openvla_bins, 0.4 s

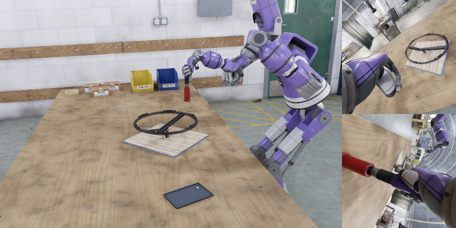R 55 -253 2182, -85 50 -12, 34 36 -87, 0, tips 65 96 79, 21 35 81, 5 28 65, -11 26 53. L 261 -116 1442, 4 95 32, 96 -12 25, 0, tips 16 -41 106, 20 -50 107, 7 -45 63, -10 -43 56. Base. Camera 646, -4 -95 -32

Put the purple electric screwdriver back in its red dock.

127 133 130 128 128 128 0 128 128 128 128 128 128 128 128 128 128 128 128 128 128 128 128 128 128 0 128 128 128 128 128 128 128 128 128 128 128 128 128 128 128
